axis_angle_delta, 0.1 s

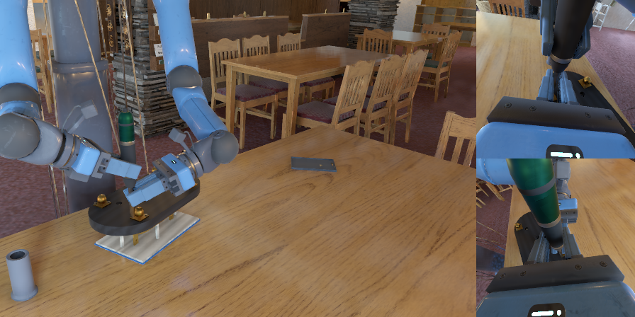R 526 -107 218, -5 88 -48, 100 5 -1, 30. L 525 -103 152, -8 -94 -33, -100 8 0, 14. Base. Camera 1291 -403 573, -74 55 -38, 58 81 3

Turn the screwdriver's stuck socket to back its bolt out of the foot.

right position: -0.2 0.0 -0.2; rotation: -0.94 -0.31 0.11 1.3; gripper: 0.0
left position: 0.0 0.0 0.0; rotation: -0.11 -0.98 0.15 0.1
base: 0.0 0.0 0.0
